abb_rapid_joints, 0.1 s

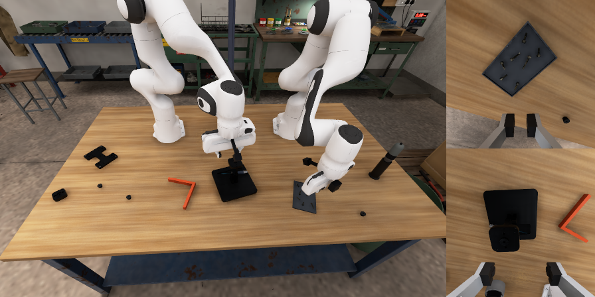R joints -10 0 51 139 1 41 -152, 426 -42 207, 0 0 -100, 22 -97 0, 65. L joints 6 13 -1 140 -3 28 33, 545 314 114, 0 2 -100, -43 90 2, 15. Camera 991 -104 770, -72 5 -69, 6 100 1
T_ROB_R: MoveAbsJ [-10.2,0.3,51.0,138.7,0.5,41.4,-152.3], vmax, fine, tool0;
T_ROB_R: g_MoveTo 64.7;
T_ROB_L: MoveAbsJ [6.4,12.7,-0.9,139.7,-2.6,27.8,33.1], vmax, fine, tool0;
T_ROB_L: g_MoveTo 14.9;

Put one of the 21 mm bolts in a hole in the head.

T_ROB_R: MoveAbsJ [-11.4,-6.7,47.9,143.8,8.4,41.3,-158.7], vmax, fine, tool0;
T_ROB_L: MoveAbsJ [7.7,15.6,-1.6,138.5,-9.1,27.5,29.4], vmax, fine, tool0;
